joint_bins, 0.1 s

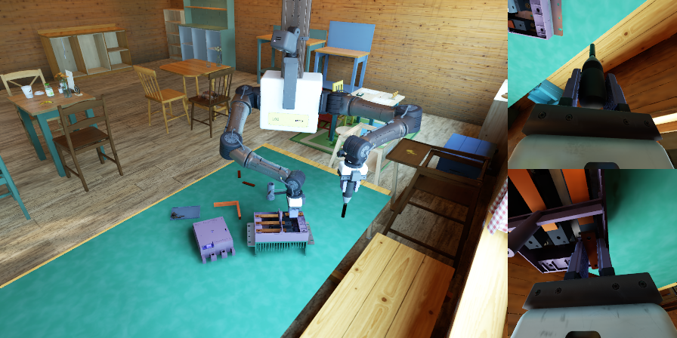R joints 75 3 -100 78 77 -76 -26, 500 78 147, 0 1 -100, -97 -22 0, 18. L joints 101 50 -104 99 96 -84 -119, 542 285 346, 0 0 -100, -23 97 0, 37. Torso joints 409. Base. Camera 1563 100 1024, -84 -16 -53, -19 98 0

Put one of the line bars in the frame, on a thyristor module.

128 128 128 128 128 128 128 1 128 128 128 128 128 128 128 1 128 128 128 128
